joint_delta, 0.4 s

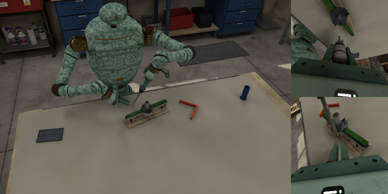R joints 43 36 -51 123 -137 65 -26, 436 -4 107, 23 78 -58, 95 -31 -5, 9. L joints 94 41 -68 107 139 -107 -26, 464 104 245, -11 -41 -91, 80 -58 16, 36. Torso joints 251. Base. Camera 1556 -194 1159, -72 20 -66, 27 96 0

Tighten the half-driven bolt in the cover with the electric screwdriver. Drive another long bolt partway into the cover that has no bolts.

R477618585513581595636501 L595361438412530327385490 B500500500
